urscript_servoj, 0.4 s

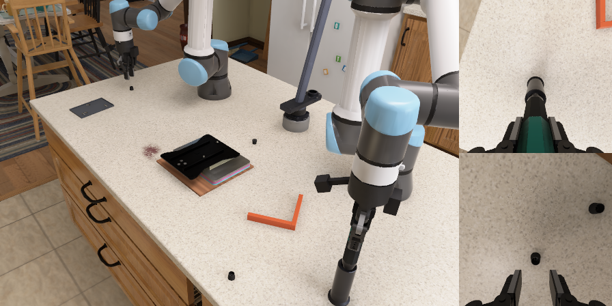R joints -65 -5 138 133 90 -5, 326 -681 81, -1 0 -100, -87 -50 0, 32. L joints -36 -3 115 111 90 -101, 494 571 203, 0 0 -100, -90 -43 0, 29. Camera 1036 817 761, -54 -62 -57, -76 65 1
servoj([-1.1430, -0.0879, 2.4051, 2.3155, 1.5694, -0.0957]) # right
rq_move(159) # right
servoj([-0.6312, -0.0600, 2.0075, 1.9454, 1.5705, -1.7564]) # left
rq_move(169) # left

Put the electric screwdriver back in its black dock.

servoj([-0.6305, -0.0587, 2.0134, 1.9541, 1.5707, -1.7556]) # left
rq_move(255) # left
